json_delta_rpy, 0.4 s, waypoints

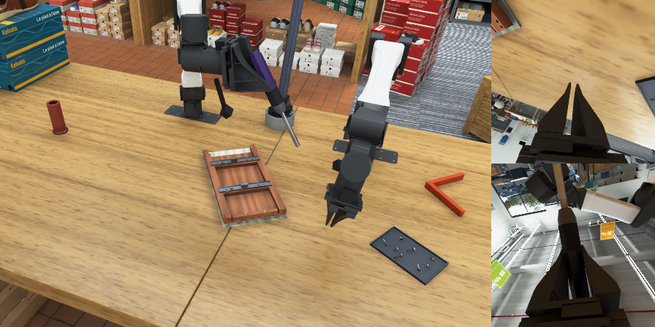R 428 71 342, 4 99 10, -100 4 -2, 27. L 479 258 55, 38 -14 -92, -8 98 -18, 9. Camera 1211 289 725, -77 -26 -59, -34 94 3

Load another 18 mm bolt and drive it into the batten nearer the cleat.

{"right": {"position": {"x": -38.3, "y": 8.0, "z": -5.1}, "rotation": {"roll": -0.6, "pitch": -1.8, "yaw": 9.5}, "grip": 0.22}, "left": {"position": {"x": 8.5, "y": 91.8, "z": -2.4}, "rotation": {"roll": 11.8, "pitch": 11.8, "yaw": -28.6}}}
